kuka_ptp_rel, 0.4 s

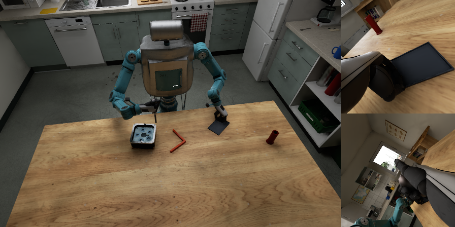R joints 42 31 -22 97 133 -66 35, 448 -88 1095, -63 73 28, 74 67 -7, 0, tips 66 95 79, 21 31 68, 5 32 59. L joints 4 38 -13 125 4 -90 83, 425 333 758, 11 -17 -98, -61 -79 7, 0, tips 18 -41 105, 19 -54 107, 7 -45 63. Torso joints 252. Base. Camera 1310 -114 1902, -66 7 -75, 13 99 -3

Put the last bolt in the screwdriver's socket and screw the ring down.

L: PTP_REL {A1 0.29, A2 0.06, A3 0.14, A4 0.67, A5 0.27, A6 -0.89, A7 -0.13}
L: SET_index({index_x 1.0, index_y 1.0, index_z -0.5})
